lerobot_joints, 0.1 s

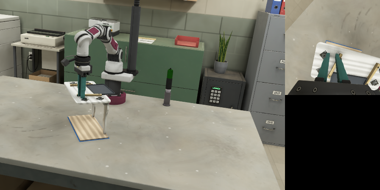R joints 0 53 43 -32 102 -167, 537 2 207, -1 0 -100, -71 -71 1, 18. Camera 1778 473 669, -94 -15 -32, -19 98 9
{"j1.pos": -0.3, "j2.pos": 52.8, "j3.pos": 42.8, "j4.pos": -31.7, "j5.pos": 102.3, "j6.pos": -166.6, "grip.pos": 23}

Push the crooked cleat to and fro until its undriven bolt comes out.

{"j1.pos": -0.2, "j2.pos": 52.7, "j3.pos": 43.0, "j4.pos": -31.6, "j5.pos": 102.0, "j6.pos": -167.4, "grip.pos": 35}
